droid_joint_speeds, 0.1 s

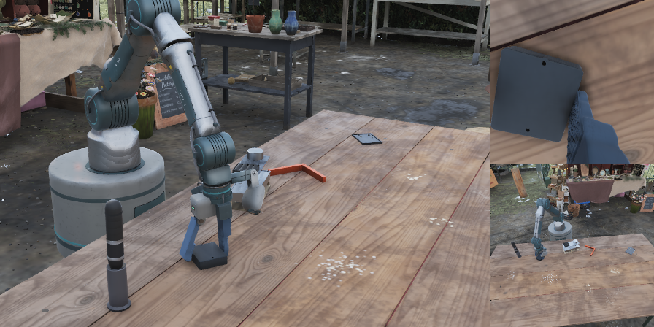R joints 25 38 105 6 36 5, 534 -217 17, 4 5 -100, 57 82 6, 80. Torso joints 77. Base. Camera 1200 -1309 703, -45 82 -34, 87 49 1

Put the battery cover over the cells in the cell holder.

[0.01, 0.05, -0.04, 0.01, 0.05, -0.01, 0.32, 0.000, 0.000, 0.000, 0.00]
